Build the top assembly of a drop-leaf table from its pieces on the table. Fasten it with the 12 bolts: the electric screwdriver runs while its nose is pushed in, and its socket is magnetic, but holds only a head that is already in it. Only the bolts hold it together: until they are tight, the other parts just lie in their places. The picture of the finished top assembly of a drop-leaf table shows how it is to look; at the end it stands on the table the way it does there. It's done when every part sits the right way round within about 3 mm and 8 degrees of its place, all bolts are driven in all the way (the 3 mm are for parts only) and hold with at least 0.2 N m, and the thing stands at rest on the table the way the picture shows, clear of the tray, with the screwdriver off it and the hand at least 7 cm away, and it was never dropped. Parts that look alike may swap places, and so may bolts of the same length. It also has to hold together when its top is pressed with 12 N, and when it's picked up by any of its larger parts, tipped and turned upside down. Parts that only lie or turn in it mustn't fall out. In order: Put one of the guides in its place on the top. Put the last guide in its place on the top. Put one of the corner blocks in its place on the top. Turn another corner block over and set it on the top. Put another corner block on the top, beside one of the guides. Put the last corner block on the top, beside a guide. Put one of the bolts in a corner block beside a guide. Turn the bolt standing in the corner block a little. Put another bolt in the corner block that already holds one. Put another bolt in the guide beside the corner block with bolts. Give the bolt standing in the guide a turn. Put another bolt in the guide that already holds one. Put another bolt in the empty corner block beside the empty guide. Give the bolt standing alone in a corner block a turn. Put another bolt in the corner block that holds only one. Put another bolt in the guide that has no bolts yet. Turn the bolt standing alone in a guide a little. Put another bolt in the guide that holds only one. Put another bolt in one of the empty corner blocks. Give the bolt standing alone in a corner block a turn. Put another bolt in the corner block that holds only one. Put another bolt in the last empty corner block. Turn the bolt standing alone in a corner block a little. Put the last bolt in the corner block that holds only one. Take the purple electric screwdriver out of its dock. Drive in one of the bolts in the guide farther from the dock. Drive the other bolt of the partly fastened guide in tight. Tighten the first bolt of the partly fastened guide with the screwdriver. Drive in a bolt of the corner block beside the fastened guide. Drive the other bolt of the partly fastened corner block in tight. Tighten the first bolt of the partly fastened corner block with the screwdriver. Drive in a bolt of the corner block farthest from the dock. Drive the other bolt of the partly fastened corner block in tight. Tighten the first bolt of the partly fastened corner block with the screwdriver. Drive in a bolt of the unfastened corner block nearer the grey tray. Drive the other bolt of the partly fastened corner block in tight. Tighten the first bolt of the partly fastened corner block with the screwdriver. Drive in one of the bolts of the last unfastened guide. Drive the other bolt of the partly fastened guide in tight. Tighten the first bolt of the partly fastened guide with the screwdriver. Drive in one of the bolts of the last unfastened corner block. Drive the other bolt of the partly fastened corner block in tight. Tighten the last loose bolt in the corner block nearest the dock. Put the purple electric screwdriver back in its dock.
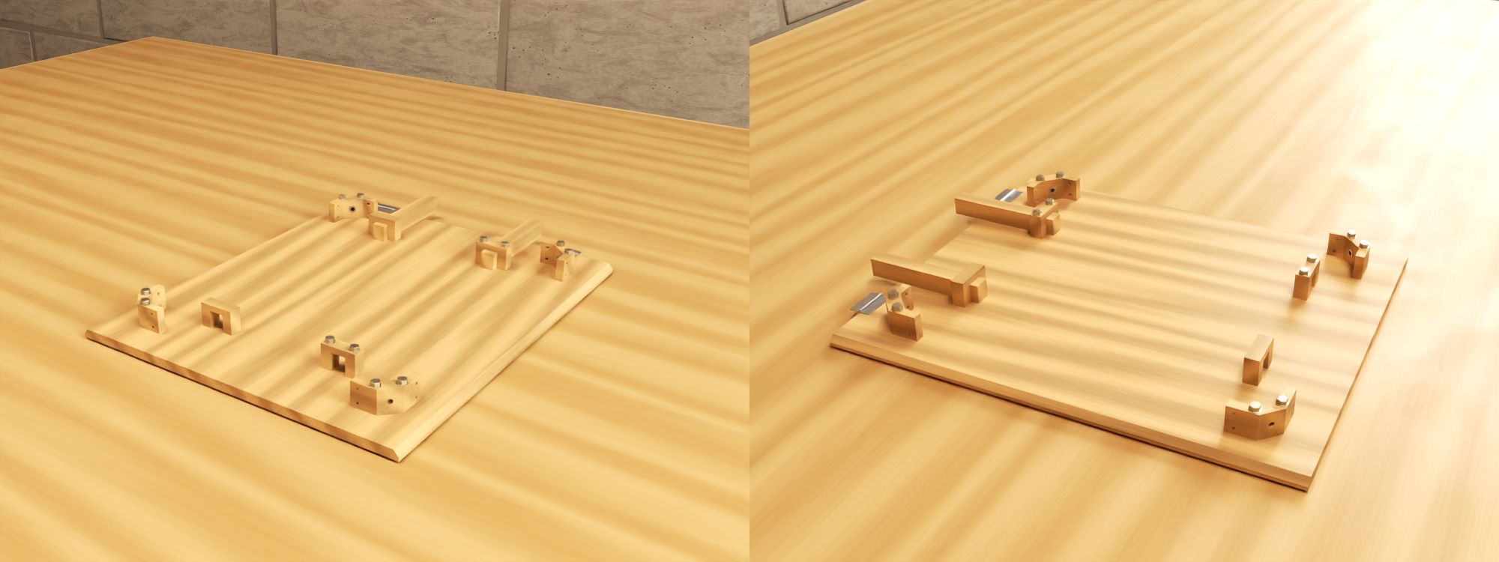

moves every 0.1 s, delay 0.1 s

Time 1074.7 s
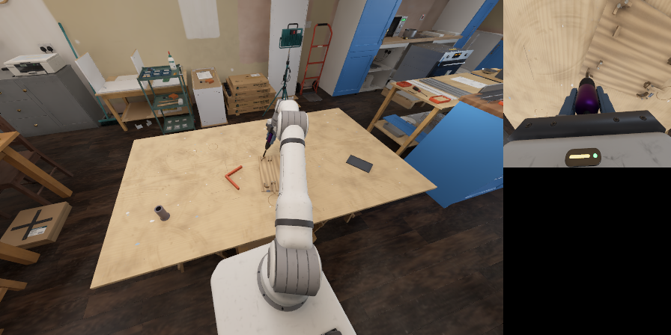C547 R529666459477597499548510413035e534578372 E481548

R511502501499501507500
R510502501499500506500
R507500501499500504500
R506499500500500503500
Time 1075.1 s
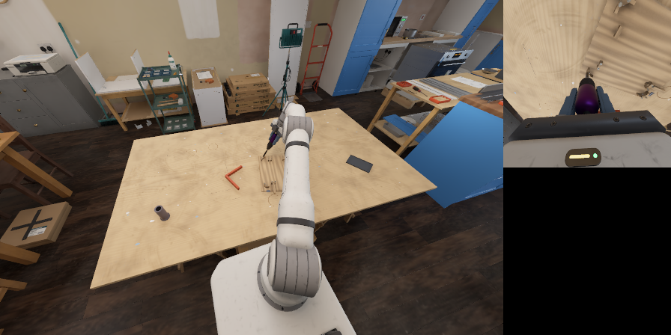C547 R533667460464593497546515413035e540584373 E481548

R504496500500500501500
R503493500
R501491500
R501490500
